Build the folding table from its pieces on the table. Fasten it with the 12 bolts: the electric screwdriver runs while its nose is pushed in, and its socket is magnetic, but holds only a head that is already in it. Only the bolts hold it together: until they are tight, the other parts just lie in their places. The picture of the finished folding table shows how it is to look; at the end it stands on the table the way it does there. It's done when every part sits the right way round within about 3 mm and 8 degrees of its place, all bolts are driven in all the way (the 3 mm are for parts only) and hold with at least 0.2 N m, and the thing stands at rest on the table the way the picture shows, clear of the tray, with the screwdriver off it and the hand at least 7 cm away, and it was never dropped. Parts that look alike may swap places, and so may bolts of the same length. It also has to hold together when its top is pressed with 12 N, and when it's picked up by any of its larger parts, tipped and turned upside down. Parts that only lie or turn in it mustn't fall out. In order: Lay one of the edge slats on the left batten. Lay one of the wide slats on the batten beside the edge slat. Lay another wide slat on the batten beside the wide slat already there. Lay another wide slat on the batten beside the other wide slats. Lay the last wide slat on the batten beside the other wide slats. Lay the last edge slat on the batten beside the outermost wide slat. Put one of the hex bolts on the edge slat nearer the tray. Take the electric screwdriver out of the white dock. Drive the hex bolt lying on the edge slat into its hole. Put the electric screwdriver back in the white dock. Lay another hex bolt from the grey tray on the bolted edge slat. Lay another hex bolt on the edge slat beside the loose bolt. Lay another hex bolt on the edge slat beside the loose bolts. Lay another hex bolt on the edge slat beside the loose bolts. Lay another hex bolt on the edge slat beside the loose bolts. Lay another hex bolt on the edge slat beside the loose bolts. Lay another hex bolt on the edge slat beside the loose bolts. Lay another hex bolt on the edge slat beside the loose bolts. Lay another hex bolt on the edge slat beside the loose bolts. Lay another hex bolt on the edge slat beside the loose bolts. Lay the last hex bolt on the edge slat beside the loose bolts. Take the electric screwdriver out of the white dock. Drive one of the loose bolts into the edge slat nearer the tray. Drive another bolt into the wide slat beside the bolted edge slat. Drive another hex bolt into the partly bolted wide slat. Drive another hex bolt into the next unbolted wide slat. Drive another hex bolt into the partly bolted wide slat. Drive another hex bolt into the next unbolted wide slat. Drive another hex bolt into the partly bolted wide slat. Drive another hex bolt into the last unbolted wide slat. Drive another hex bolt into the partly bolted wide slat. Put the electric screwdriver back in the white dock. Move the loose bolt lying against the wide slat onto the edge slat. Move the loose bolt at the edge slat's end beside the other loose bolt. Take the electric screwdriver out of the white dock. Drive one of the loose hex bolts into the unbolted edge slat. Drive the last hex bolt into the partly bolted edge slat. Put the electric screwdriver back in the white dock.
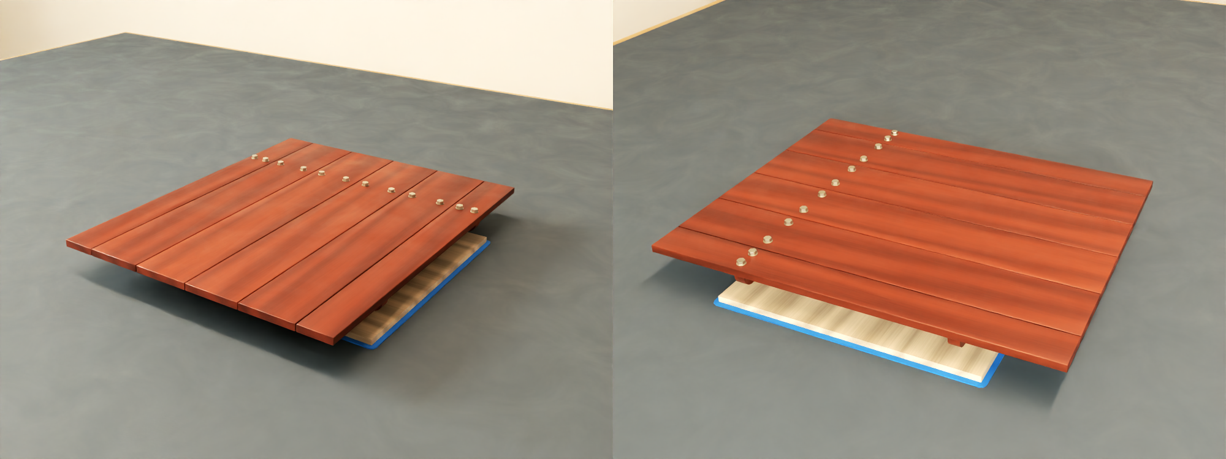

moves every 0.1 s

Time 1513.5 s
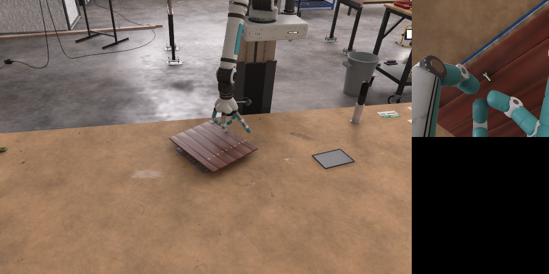C534 R521702564502600502420503440016t500484632i613463629m509513633r491513633l387464629e539549608

R500506501
hold
hold
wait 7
R502504500500501500500
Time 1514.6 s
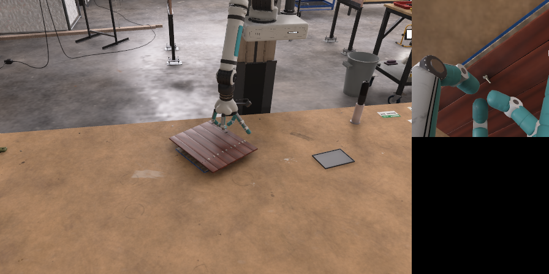C534 R521703564502600501420503440016t500484632i613463629m509513633r491513633l387464629e539550608

R504510498499502500500
R504513498499502500500
R502511498500502500500
R501509500
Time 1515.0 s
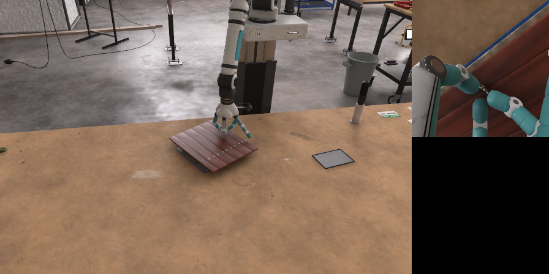C534 R522707563502600501418503442016t500484632i613463629m509513633r491513633l387464629e539554606

R501508501
R500505501
hold
hold
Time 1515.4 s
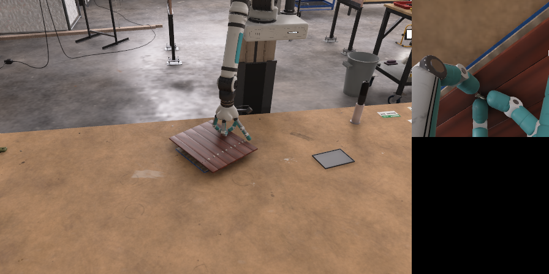C534 R522710563502600501418503443015t500484632i613463629m509512632r491512632l387464629e539556605

hold
hold
Rt500502500m499499500r501499500
Rt500501500i499500501l501500501
Rt500503498i498501502m498498499r502498499l503501502
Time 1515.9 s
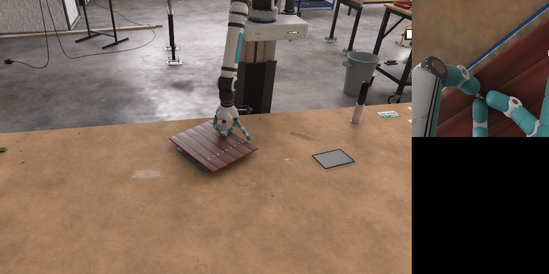C534 R522710563502600501418502443013t500485632i613463629m509511632r491512632l387464629e539556605

Rt500505496i494502505m497496497r503496497l506502505
Ri493503506l506502505
Ri494502505l506502505
Rt500500501i494502505m499500500r501500500l506502505
